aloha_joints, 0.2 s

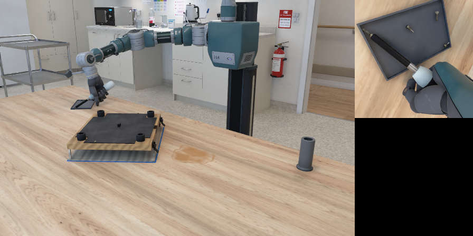R joints 85 51 -99 57 -76 91 -72, 576 -345 17, -4 70 -71, -34 -68 -65, 0, tips 35 64 103, 20 38 67, 5 37 67, -9 33 63, -22 32 60. Torso joints 577. Base. Camera 1442 988 472, -68 -66 -32, -69 72 -1
[1.489, 0.885, -1.726, 0.989, -1.318, 1.593, -1.250, 0.00, 0.035, 0.064, 0.103, 0.020, 0.038, 0.067, 0.005, 0.037, 0.067, -0.009, 0.033, 0.063, -0.022, 0.032, 0.060, 0.577, 0.000, 0.000, 0.000]

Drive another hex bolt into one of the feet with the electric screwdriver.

[1.490, 0.877, -1.730, 0.972, -1.323, 1.604, -1.273, 0.00, 0.034, 0.065, 0.102, 0.020, 0.046, 0.057, 0.005, 0.045, 0.061, -0.010, 0.042, 0.055, -0.022, 0.040, 0.049, 0.577, 0.000, 0.000, 0.000]
